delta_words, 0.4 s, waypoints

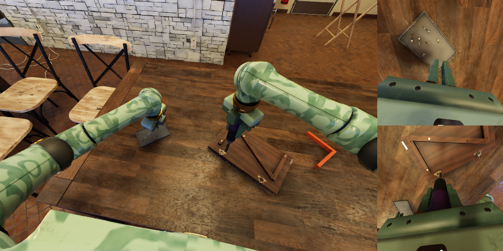R 155 435 311, 0 100 0, 58 0 -81, 33. L -142 559 431, -7 95 29, 44 -23 87, 9. Base. Camera 1395, 0 79 61, 100 0 0

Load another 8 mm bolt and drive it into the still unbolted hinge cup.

R left 1 tipaway 0 close 10 L left 37 down 45 away 24 tipnear 16 ccw 22 tipright 7 open 1 B500500500
